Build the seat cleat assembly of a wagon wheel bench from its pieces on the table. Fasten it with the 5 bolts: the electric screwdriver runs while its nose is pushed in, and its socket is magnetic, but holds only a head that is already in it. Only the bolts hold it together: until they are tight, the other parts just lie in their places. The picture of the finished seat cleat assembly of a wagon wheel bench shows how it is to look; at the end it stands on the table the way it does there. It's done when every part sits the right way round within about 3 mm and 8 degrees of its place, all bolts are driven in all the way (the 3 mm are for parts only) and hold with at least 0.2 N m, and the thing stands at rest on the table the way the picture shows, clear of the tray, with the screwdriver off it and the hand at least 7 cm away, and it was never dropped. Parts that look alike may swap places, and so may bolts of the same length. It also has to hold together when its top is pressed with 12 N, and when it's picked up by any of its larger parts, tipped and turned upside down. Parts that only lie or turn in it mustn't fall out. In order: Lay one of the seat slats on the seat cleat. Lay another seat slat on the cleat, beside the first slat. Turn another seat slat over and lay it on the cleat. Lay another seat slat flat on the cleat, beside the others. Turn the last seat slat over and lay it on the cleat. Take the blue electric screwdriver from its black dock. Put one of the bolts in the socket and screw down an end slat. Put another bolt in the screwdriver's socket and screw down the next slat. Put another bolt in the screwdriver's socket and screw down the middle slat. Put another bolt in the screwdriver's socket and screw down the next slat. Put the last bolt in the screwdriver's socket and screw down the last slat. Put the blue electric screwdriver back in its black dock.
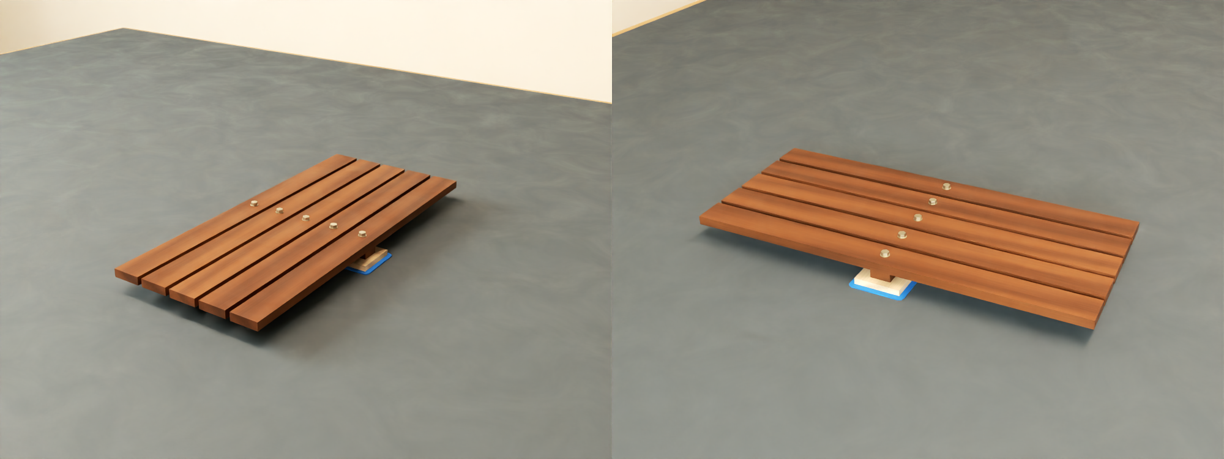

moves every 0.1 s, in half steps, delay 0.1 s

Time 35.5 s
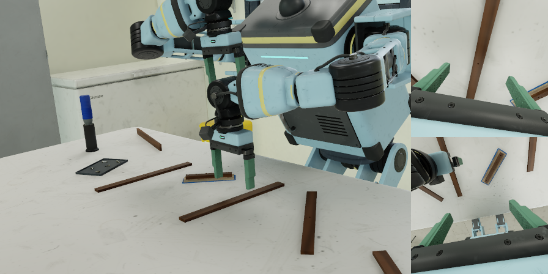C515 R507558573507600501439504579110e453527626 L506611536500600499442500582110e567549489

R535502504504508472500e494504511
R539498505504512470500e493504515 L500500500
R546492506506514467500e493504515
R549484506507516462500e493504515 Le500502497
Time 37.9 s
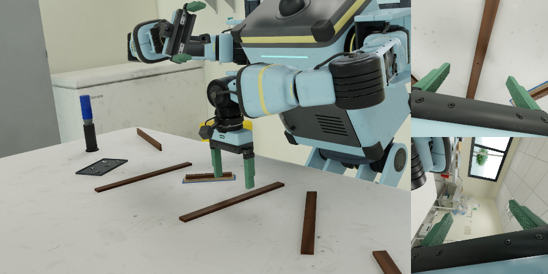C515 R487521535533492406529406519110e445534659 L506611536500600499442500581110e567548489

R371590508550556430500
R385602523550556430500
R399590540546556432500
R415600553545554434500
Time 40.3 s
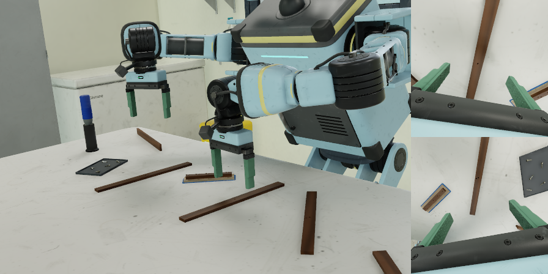C515 R452580603499600500414499552110e448534681 L506611536500600499442500582110e567548489

hold
hold
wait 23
L500500500500500500460
L500506500500500500460
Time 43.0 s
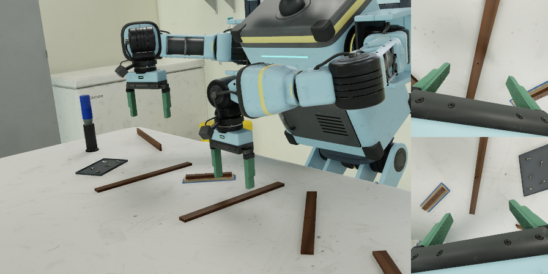C515 R452580604499600500414499551110e448534681 L506611536500600499442500582110e567548489

L500516497500500500460
L499528494500500500460
L499536492500500500466
L499538492
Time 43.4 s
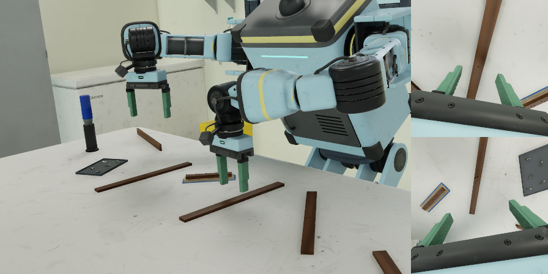C515 R451580604499600500414499551110e448534681 L506615535500600499442500581059e567550489

L501534496
L501526498
L500516500
hold
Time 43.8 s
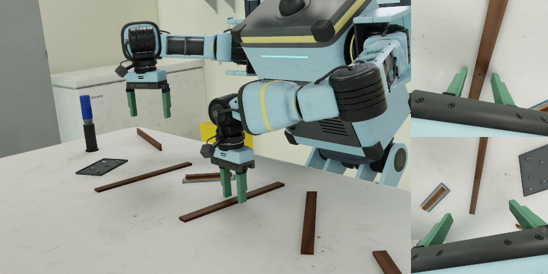C515 R452580604499600500414499551110e448534681 L506621534500600499442500582046e567554489

hold
L500500500
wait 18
L500500500500500500460
L500500500500500500460
L500500500500500500460
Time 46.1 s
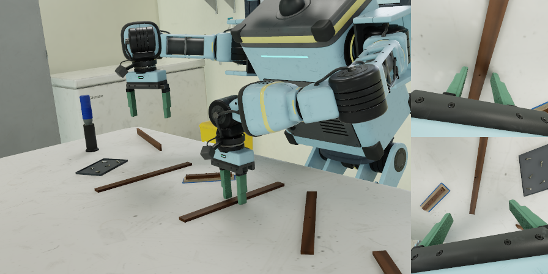C515 R451580604499600500414499551110e448534681 L506622534500600499442500582038e567554489

L500500500500500500469
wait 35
R501500498500500500480
R505500491497496498500 L500494500
R511500483492490494500 L500484500
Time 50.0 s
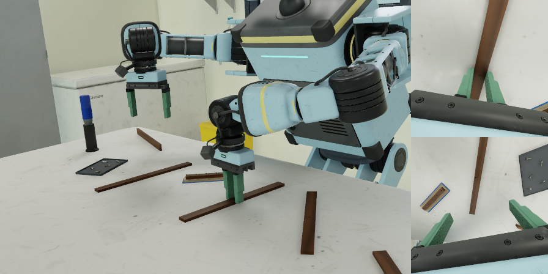C515 R452580604499600500414499551110e448534681 L506622534500600499442500582023e567554489

R519504466483480489500 L500468500502500501500
R527506450474470485500 L497454500503504502500
R535506436468462482500 L492440501508512506500e513468490
R540504427461458482500 L488428503513522513500
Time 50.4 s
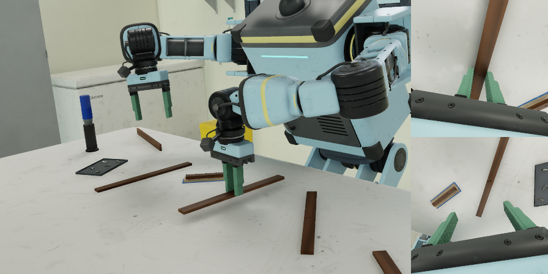C515 R455581597507599489408511538090e448536680 L506616534498600500443499582023e568552488

R542504424455456482500 L482414506520536523500
R542504424453456486500 L480406509525546530500
R543502419447458489500 L475404509526550535500
R545500418443458491500 L477408507524548537500
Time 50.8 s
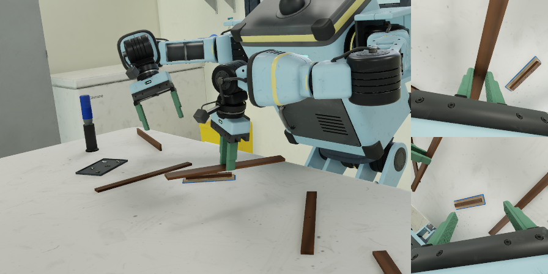C515 R464582581527590465404529501090e447542677 L502598535485598516466480592023e575546485

R542500418442460493500e499546482 L479418507520542536500e533494488
R538498423443466495500 L482432506516534531500
R537498425442470500500 L486452504510524523500
R537496427443472501500 L492470501506516515500
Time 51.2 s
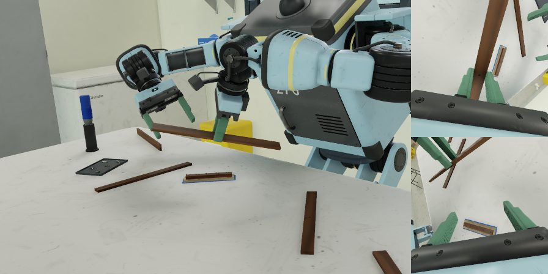C515 R473582566543571445410528466090e447552672 L498582537470589535500463593023e582545482

R535498433448478502500 L496488502
R532500444453482501500
R524500460466488501500 L500500500500500500500
R513500477479494501500 L500500500
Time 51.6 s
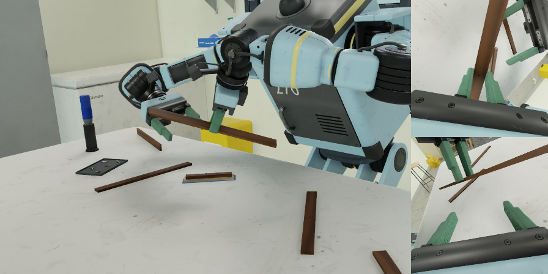C515 R481581550556544430420506440090e449566665 L497576537466584542512460591023e583546482

R505498491e501506496
R502500497497500500500
hold
hold
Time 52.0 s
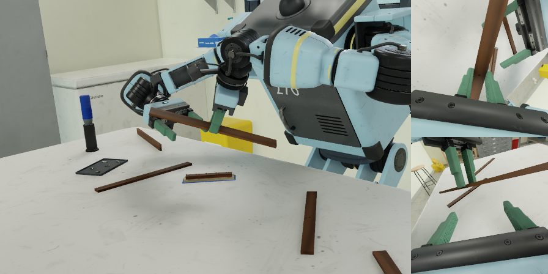C515 R483580547558537427422500438090e450569663 L497576537466584542513460591023e583546482

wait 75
R499500502
R497498510
R490498523
R476496547
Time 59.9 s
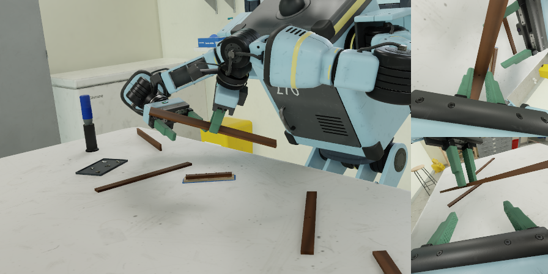C515 R483580548558537427422500438090e450569664 L497576537466584542513460591023e583546482

R463494570
R456492585e510484581 L501504508496506502500
R454492591 L502510517490514503500
R452490592 L505518529483528505500
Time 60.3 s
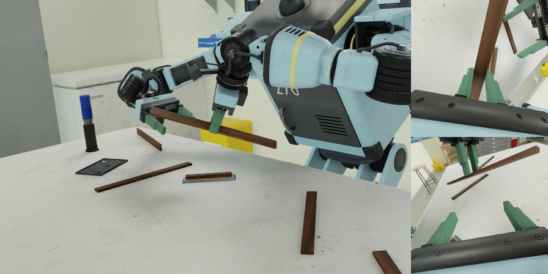C515 R476579561558537427422500438090e451567677 L497576538466585541514461591023e583546482

R452492592 L506526541475540506500
R452492592e523468574 L509536553469550506500e454492517
R452490592 L510540559465558508500
R453490588 L510542561465564506500
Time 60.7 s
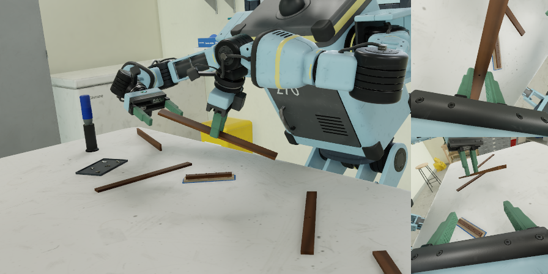C515 R464577583558537427422500438090e456562695 L498583548475591533546481587023e575545484

R460492576 L509542563466564504500
R471492553 L509542563469566501500
R482494532 L510542561470568499500e431492545
R494498513 L512542563472570496500
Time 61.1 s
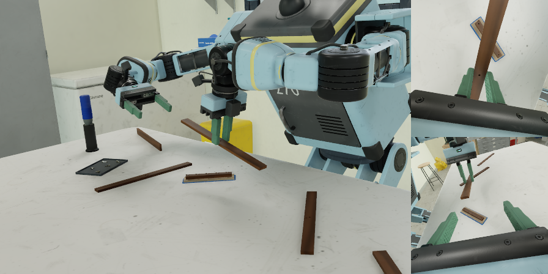C515 R457575597558537427422500438090e460556706 L500591560484596522579499562023e561545492

L515544568474572495500
L513544561478564493500
L510544551482554494500
L506546535489538494500e465510541
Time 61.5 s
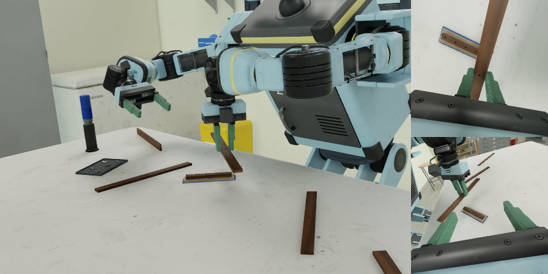C515 R456575599558537427422500438090e461556707 L503602574497600506599502510023e546545504

L505548522494524495500
L504546511497514498500
L500538503
L500528500
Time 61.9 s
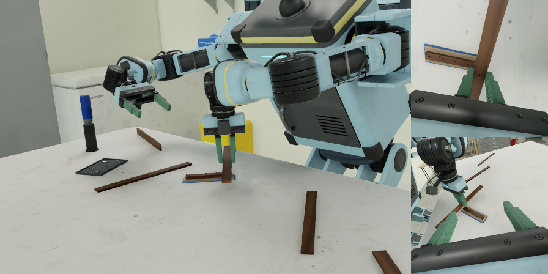C515 R456575599558537427422500438090e461556707 L504612579500600502600500493023e541548511

L500518500
hold
hold
hold
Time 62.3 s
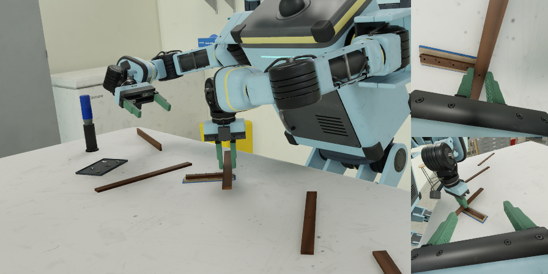C515 R456575599558537427422500438090e461556707 L504615579500600502600500493023e541551511

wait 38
L500502500
L502506501499500502500
L503510502
L502510501
L500510500
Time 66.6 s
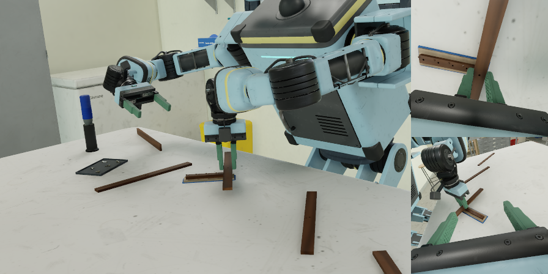C515 R456575599558537427422500438090e461556707 L504616579500600502600500493023e541551511

L501508498
L501506498
L500504500500498500500
hold
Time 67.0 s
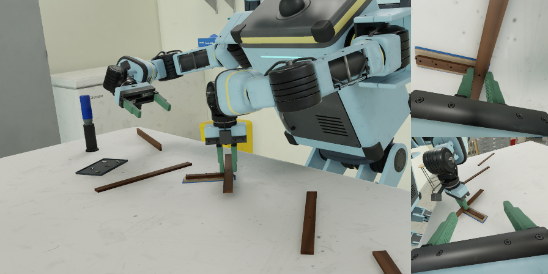C515 R456575599558537427422500438090e461556707 L505618579500600502600501493023e541552511

hold
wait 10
L500500500500500500514
L500500500500500500506
hold
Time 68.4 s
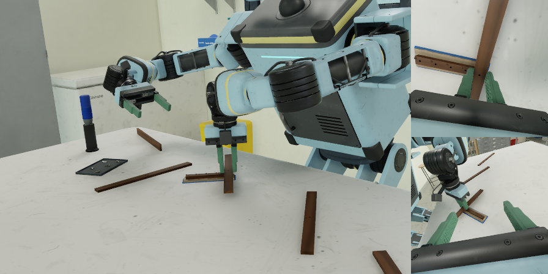C515 R456575599558537427422500438090e461556707 L505618579500600502600500494026e541552511

hold
L500500500
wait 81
L500494500
L500486500
L500474497
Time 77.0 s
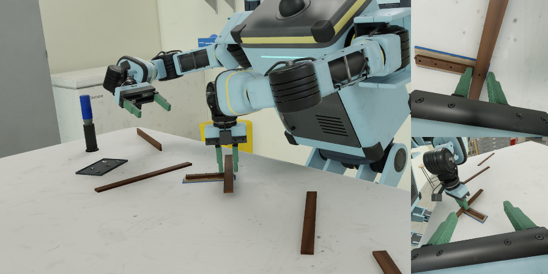C515 R456575599558537427422500438090e461556707 L505618579500600502600500494029e541552511

L501462493500500500521
L508454481
L516452464e523466467
L522460443
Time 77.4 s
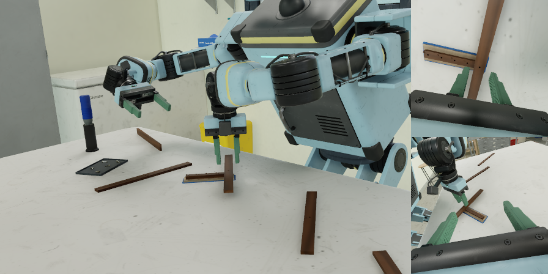C515 R456575599558537427422500438090e461556707 L505610577500600502600500494046e542548509

L529468428
L533474416
L535474408
L537476405e583478440
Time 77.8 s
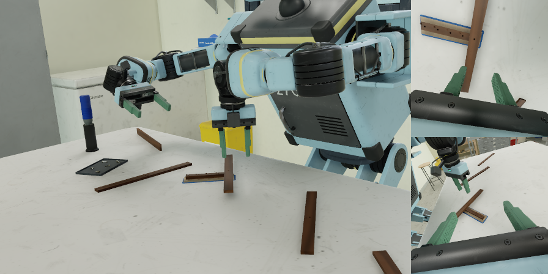C515 R456575599558537427422500438090e461556707 L511603562499600502600501494050e553543498

L537476405
L537478405
L536478403
L534482402
